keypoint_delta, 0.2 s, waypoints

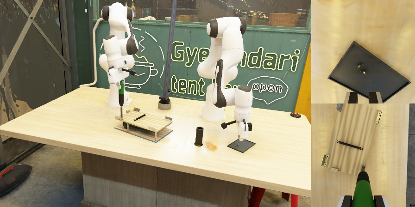R -185 439 1478, 23 97 -8, -29 -1 -96, 30. L 489 659 1306, 7 100 -1, 13 0 99, 15. Camera 717, 1 34 94, 100 -3 0

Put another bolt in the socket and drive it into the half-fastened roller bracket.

R498500498492499474510501532 L500500500
